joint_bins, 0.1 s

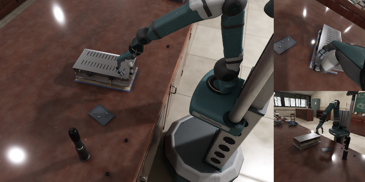R joints -25 7 118 28 29, 478 227 129, -22 22 -95, 98 2 -22, 35, tips 15 22 124, 21 72 125, 4 72 125. Torso joints 466. Base. Camera 13 847 944, 34 -53 -78, -84 -53 -1

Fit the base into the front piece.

126 126 131 123 115 98 128 128 128 128 128 128 128 128 128 128 128 128 128
